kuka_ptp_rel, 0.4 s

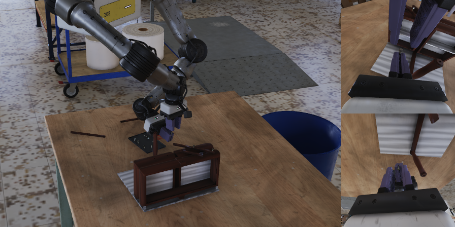R joints 71 9 -126 98 61 -58 -61, 349 -1 184, 0 0 -100, -26 -97 0, 20. L joints 36 14 -122 87 -46 -85 -59, 326 6 126, 92 -24 -31, -25 -97 0, 2. Torso joints 585. Base. Camera 1321 -1507 1174, -49 74 -46, 83 56 2

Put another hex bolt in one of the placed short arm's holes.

R: PTP_REL {A1 -1.65, A2 -0.45, A3 -0.53, A4 -2.23, A5 -0.83, A6 0.99, A7 -0.58}
L: GRIP(4.2)
